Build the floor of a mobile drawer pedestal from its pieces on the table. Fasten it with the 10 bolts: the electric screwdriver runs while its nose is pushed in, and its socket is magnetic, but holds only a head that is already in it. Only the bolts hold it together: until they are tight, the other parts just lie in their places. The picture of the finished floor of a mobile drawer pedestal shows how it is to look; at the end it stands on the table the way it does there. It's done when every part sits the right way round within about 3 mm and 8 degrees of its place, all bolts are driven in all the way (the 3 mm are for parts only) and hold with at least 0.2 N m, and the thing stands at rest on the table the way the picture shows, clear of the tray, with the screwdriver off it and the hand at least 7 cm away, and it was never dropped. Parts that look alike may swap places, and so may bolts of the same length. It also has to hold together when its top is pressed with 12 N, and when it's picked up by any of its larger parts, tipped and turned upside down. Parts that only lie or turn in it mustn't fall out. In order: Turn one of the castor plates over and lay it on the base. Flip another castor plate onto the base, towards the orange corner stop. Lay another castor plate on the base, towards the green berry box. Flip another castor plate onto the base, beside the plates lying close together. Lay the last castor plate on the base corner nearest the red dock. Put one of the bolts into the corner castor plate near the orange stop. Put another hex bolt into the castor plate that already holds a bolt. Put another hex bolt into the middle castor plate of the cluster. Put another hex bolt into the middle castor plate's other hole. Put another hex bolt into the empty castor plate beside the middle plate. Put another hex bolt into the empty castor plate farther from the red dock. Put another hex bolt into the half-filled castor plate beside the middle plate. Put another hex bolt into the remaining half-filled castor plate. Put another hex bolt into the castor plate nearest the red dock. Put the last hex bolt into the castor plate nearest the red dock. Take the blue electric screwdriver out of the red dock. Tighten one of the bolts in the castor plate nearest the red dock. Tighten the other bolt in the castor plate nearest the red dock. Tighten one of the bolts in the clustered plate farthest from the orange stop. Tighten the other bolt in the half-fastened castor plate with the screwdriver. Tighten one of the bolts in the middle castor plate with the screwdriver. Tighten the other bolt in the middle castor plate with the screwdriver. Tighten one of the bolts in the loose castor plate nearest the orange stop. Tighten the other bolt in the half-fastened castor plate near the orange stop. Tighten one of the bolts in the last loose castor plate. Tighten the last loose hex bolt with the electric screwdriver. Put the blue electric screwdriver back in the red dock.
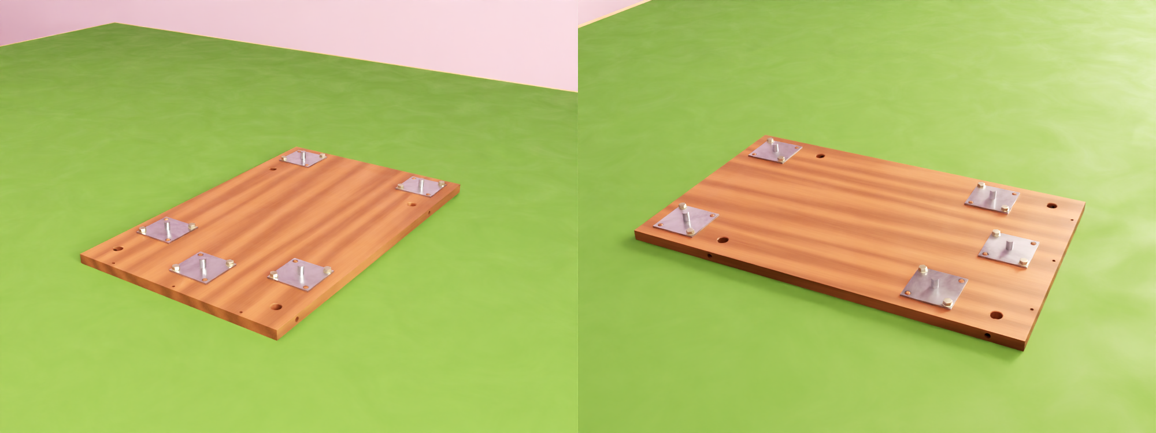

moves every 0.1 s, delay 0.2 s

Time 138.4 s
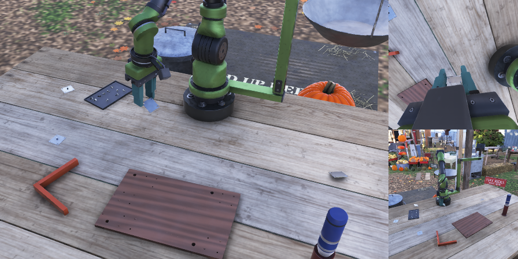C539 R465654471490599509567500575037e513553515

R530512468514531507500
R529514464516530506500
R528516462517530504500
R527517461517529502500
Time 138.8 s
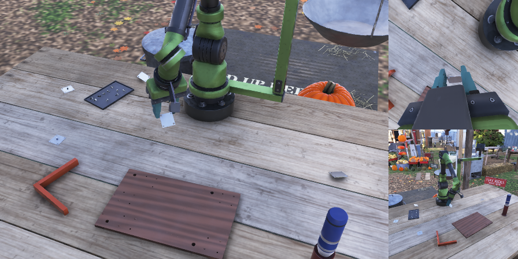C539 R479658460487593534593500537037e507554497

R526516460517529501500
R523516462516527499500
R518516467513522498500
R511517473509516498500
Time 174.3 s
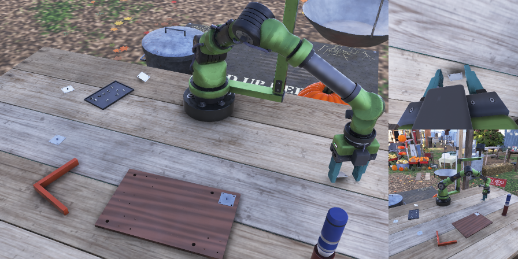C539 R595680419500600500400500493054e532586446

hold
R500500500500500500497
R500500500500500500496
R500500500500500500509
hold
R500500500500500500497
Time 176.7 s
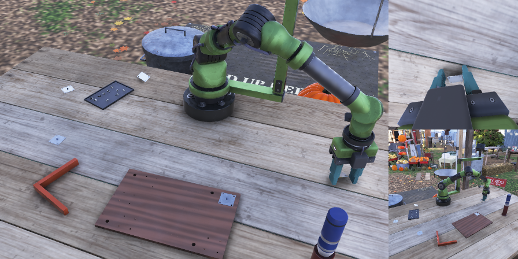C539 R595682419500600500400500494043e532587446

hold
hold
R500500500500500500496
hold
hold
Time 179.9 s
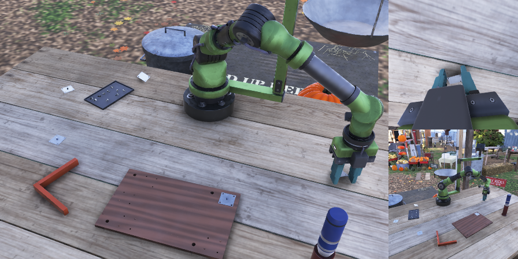C539 R595681419500600500400500494036e532587446

R484472503497515500500
R474481502495525500500
R466492501493531501500
R463498503493533503500e488480519
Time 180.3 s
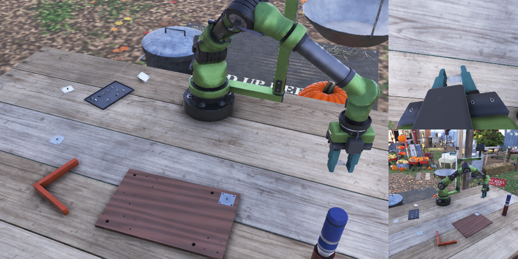C539 R590671420500600496400500510036e528579451

R464500505494534504500
R465500506494534504500
R466499506494534505500
R466500505495534506500
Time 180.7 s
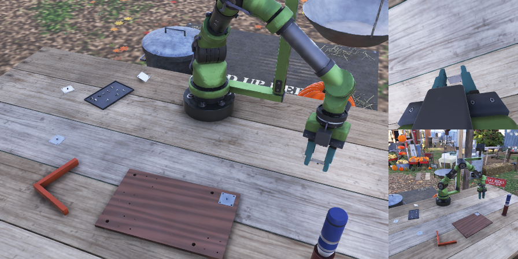C539 R575670422492599488417500556036e523570459

R466500505496534506500
R467499506496534507500
R467498507497534508500
R467497506498534508500
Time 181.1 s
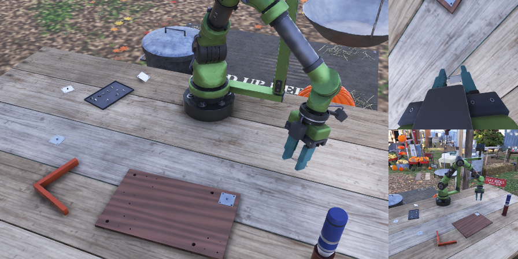C539 R560670424478597488454500589036e523566466

R466498506499534508500
R466499505500533508500e495502495
R467499505501533508500
R468498505502534507500
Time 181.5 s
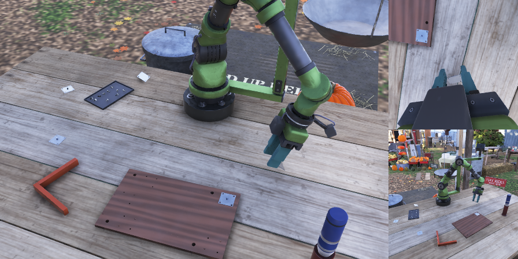C539 R546669427464593501502500600036e524565467

R470499506503534507500
R470500506504533507500
R471500506504533507500
R470500505505533506500
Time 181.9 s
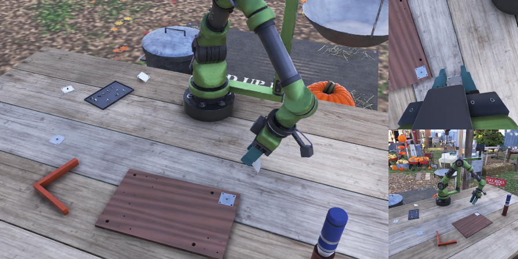C539 R532669429460589523550500586036e521567464

R471500505506533505500
R471499505506533504500e481508488
R470499505507533504500
R468500504507534503500
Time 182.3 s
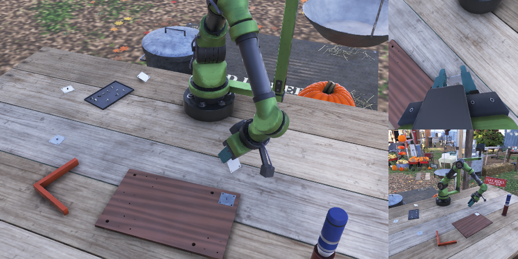C539 R519669431471583548585500552036e517569459

R469500503507534502500
R471498502507533501500
R473500501507530500500
R476503498506526499500
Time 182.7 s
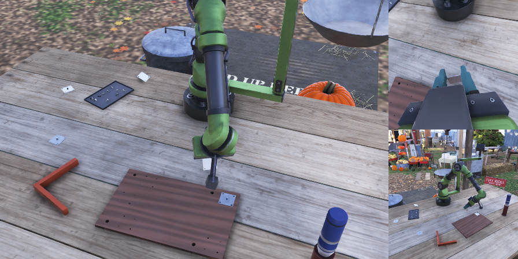C539 R506669433497576565600500505036e507573455

R482509495504519499500
R488516491502509499500
R493517487501503500500
R495511485
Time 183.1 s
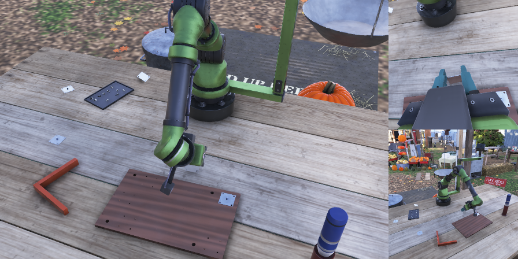C539 R497671431520571567596500471036e498578451

R495504483e494513492
R494500483
R493500483
R494502482
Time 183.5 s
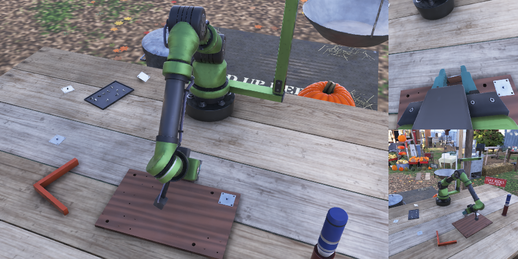C539 R495675425521571568595500470037e496585446

R494504482
R494507482
R494509483
R495509485
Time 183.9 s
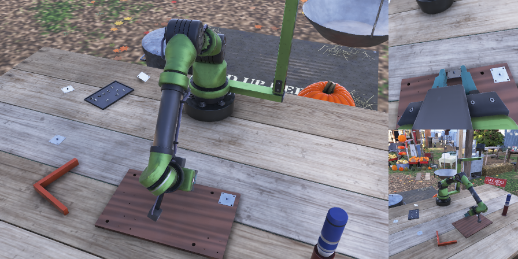C539 R492676417521571568595500470036e494591442

R496508488
R497507490
R498504493500500500511
R499502497
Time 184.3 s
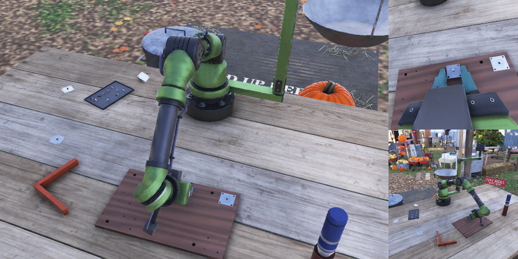C539 R490679411521571568595500470037e493598438

hold
hold
hold
hold
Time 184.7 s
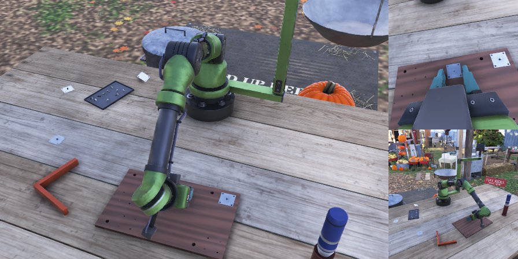C539 R489680410521571568595500470048e493601437

hold
hold
hold
R500500500
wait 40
R500495500
R500490501499500500497
R500489502492495502500
R501492503483490504500
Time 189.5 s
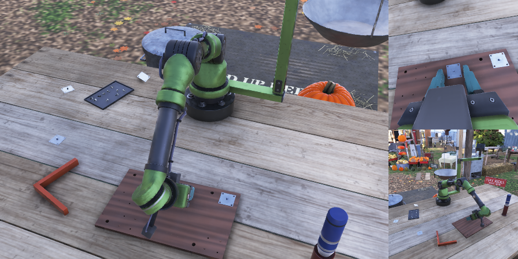C539 R490679410521571568595500470048e493601437

R502496504475486505509
R501499504471484505500e507447539
R500500504470483503497
R500501504471484501500
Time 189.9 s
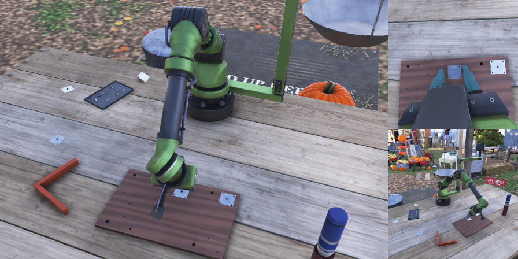C539 R490676412508587548599500485045e497585445

R500501503475486500500
R500501502480489500497
R500500501486492499500
R501500500491495499497
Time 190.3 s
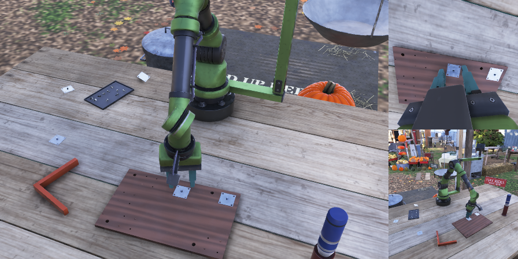C539 R490677413499599511600500507038e498568462

R500500499496497500500
R500500500499499500497
hold
hold
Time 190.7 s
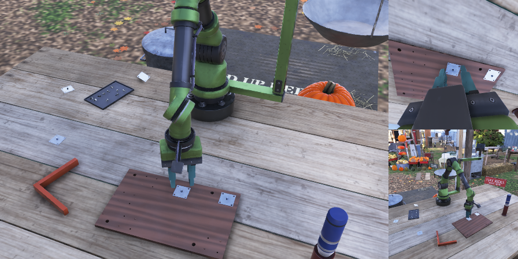C539 R490677413500600500599500514032e498564468

hold
hold
hold
R500500500500500500504
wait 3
R500500500500500500497
hold
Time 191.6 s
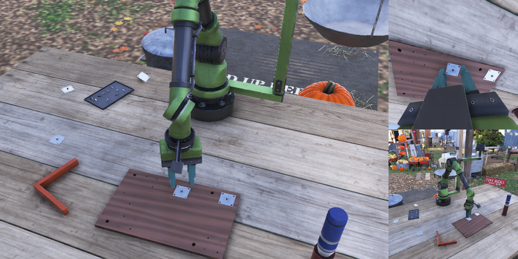C539 R490677413500600500599500514037e498564468

hold
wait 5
R500501500
R500504500
R500508500
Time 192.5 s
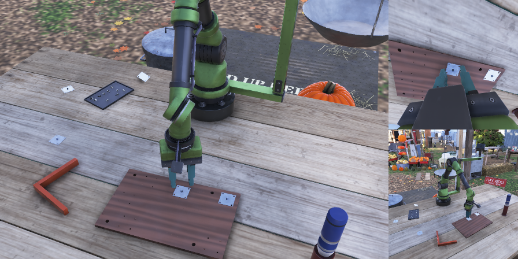C539 R490677413500600500599500514034e498564468

R500510500
R499511499
R499509499
R499506499
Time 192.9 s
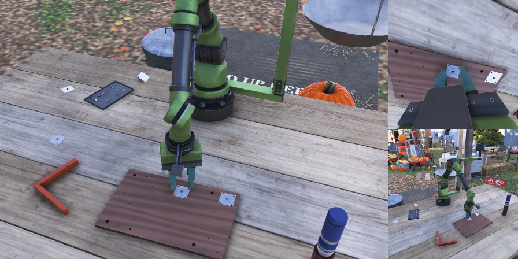C539 R490679413500600500599500514034e497565466

hold
hold
R500500500500500500466
hold
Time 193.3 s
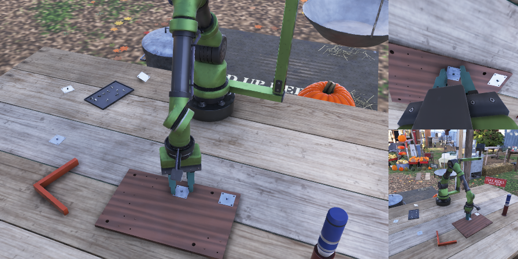C539 R490682413500600500599500514034e497567465

hold
hold
hold
hold
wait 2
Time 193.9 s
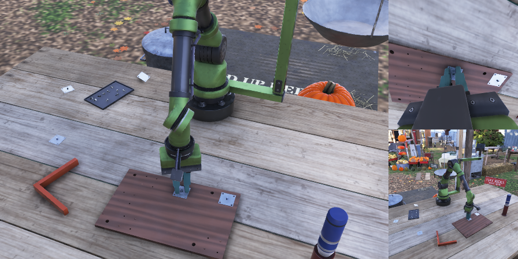C539 R490682413500600500599500514007e497567465

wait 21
R500497500
R499491501
R492486503
R481484507
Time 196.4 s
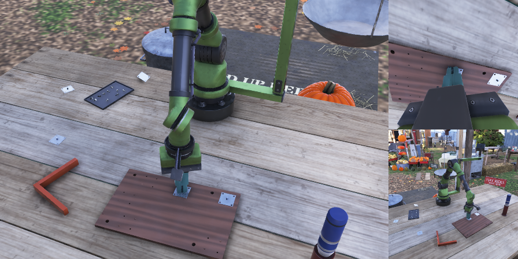C539 R490681413500600500599500514004e497567465

R470488512
R463494515
R463499516
R468500514
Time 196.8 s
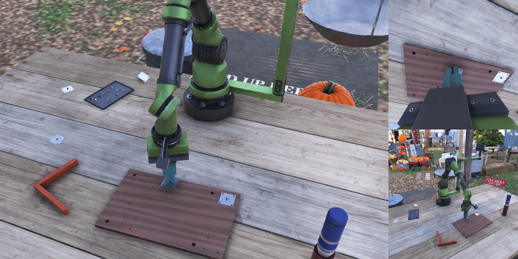C539 R481676417500600500599500514004e496564470

R478501509
R488505505
R496506502
hold
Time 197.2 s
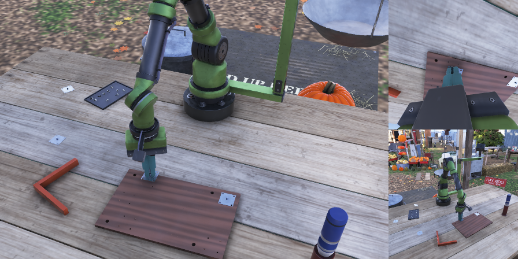C539 R469676422500600500599500514004e491564473

hold
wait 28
R500501500
R500503500
R500506500
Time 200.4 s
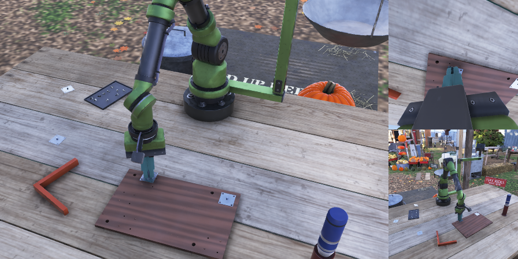C539 R469677422500600500599500514004e490564472

R500507500e494503498
R500507500500501500500
R500506500
R501506500
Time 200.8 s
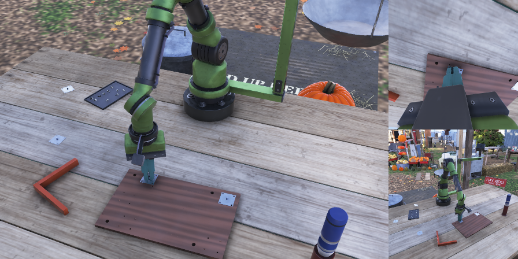C539 R469680422500600500599500514004e489565471

R500505501
R500503501
hold
R501502500500500500514
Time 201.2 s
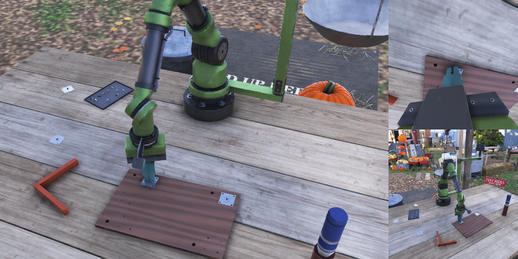C539 R469682422500600500599500513004e488566470

hold
hold
hold
hold
hold
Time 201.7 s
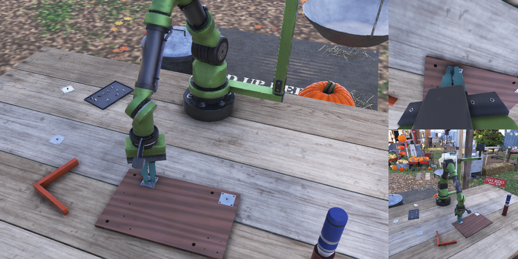C539 R469682422500600500599500513014e488566470

hold
hold
hold
hold
hold
hold
hold
hold
R500500500
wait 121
R500496500
R499490501
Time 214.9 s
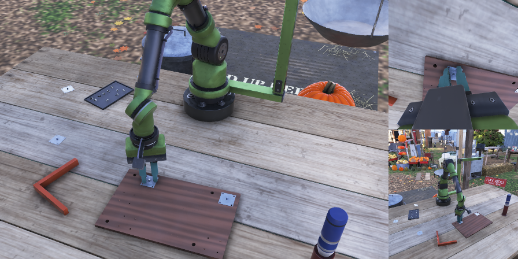C539 R469682422500600500599500513018e488566470

R491482506500496500500
R481477512500492500516
R470481518500488500500
R462489522500484500500
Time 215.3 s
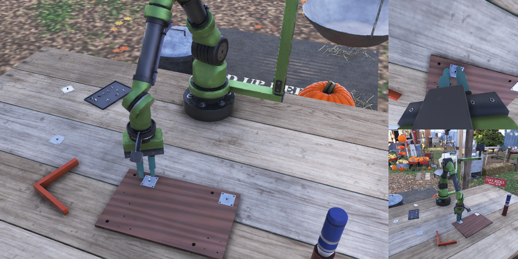C539 R466677424500600500599500517018e489564473

R456495526500482500500
R454496529500481500500
R453498528500481500500
R453499526500481500500
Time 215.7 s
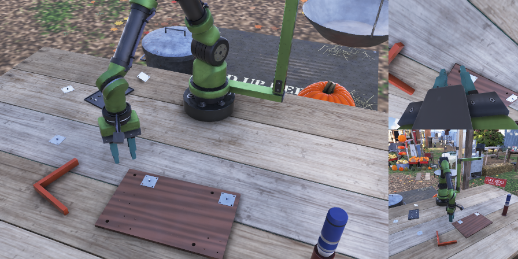C539 R450672434500600500592500539034e485562480

R454500526501481500500e476508512
R455500526501481500500
R455500526500481500500
R454501526500481501500
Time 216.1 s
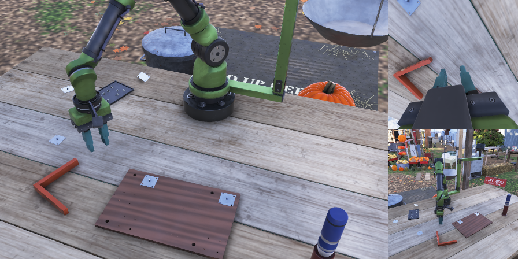C539 R430672445500600500578500563034e476565485

R454502526500481501500
R455502525500481500500
R456502525500481500500e478516507
R458502524500482500500e481516501
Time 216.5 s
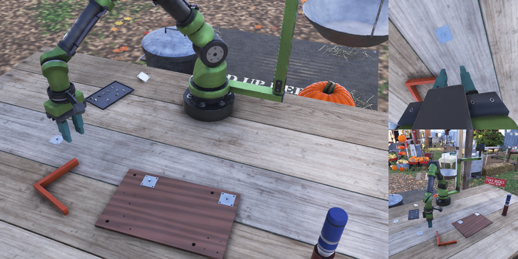C539 R410672456500600500557500582034e466569490

R468507518500486501500
R480513510500491501500e488513497
R490515504500495500500
R497512501e496506493
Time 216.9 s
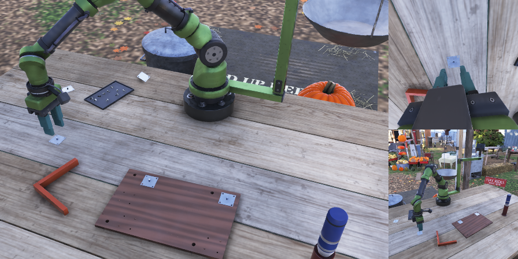C539 R395674465500600500537500593034e457576492

R500507501
hold
hold
hold
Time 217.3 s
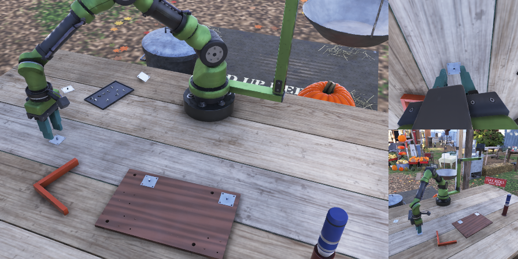C539 R393679466500600500535500594034e455579489

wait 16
R500501500
R500503500
R499507500
R500510500
R500511501
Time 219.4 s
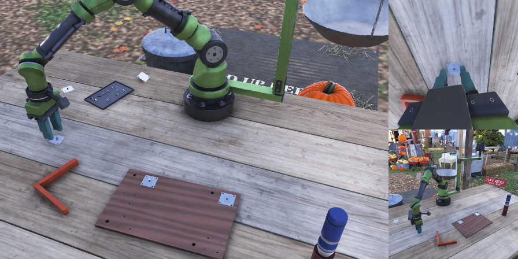C539 R393679466500600500535500594034e455580489

R500509501
R500507501
R500504500
hold
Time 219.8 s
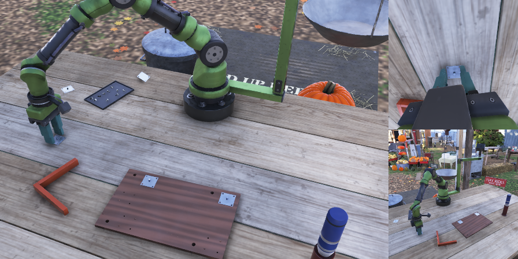C539 R393683466500600500535500594034e453582489

hold
R500500500500500501466
hold
hold
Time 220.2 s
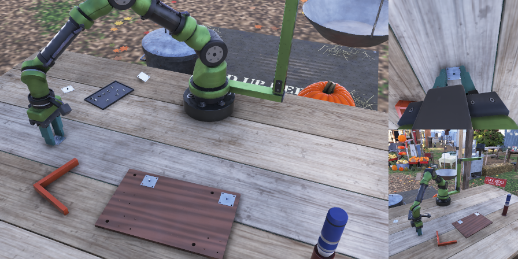C539 R393684466500600500535500594034e453582489

hold
hold
hold
hold
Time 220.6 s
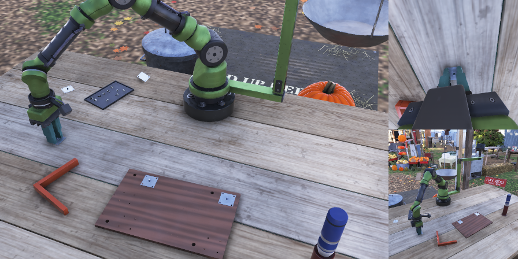C539 R393684466499600500535500594011e453582489

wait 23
R500499500
R500495501
R500489501
R501477500500501500500
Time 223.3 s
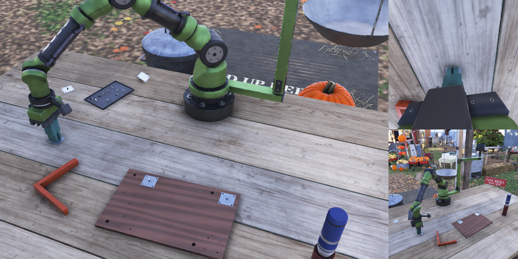C539 R393684466499600500535500594004e453582489

R503467497500503500500
R514471486500510499500
R526483474500517499500
R535493467500521500500
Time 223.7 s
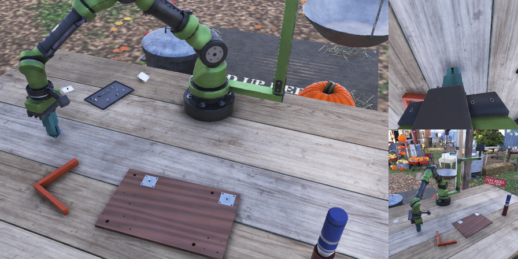C539 R394675465499600500537501593004e457577489

R538498467500523500500
R538500467500524500500
R538500468500525500500
R538500467500524499500
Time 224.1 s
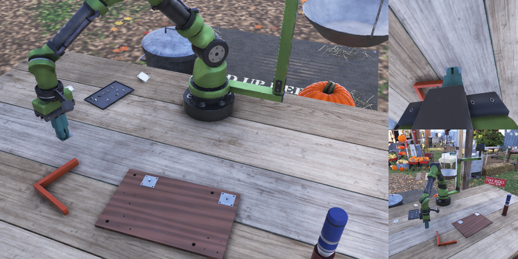C539 R407671453499600500561501579004e466571483

R537501466500524499500
R536501466500524500500e517497486
R535500467500524500500
R535499467500524500500
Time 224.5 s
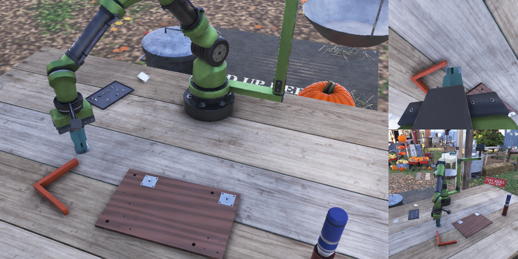C539 R423671439500600500585500552004e475569476

R535499466500524500500
R537499467500524500500
R538500467500524500500
R535501468500522500500
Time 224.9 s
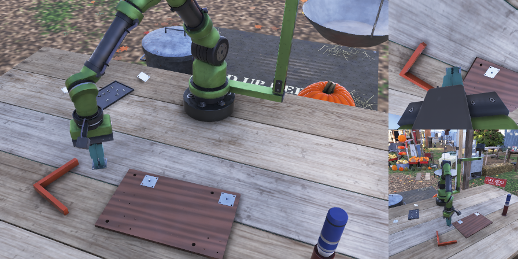C539 R438671425500600500598500520004e483568470

R531503471499520500500
R522510480499515500500
R512516489500508500500
R504516495500503499500
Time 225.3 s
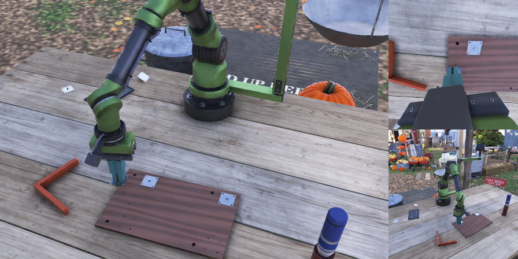C539 R453671412500600500599500487004e491569463

R500511498
hold
R500501500
hold
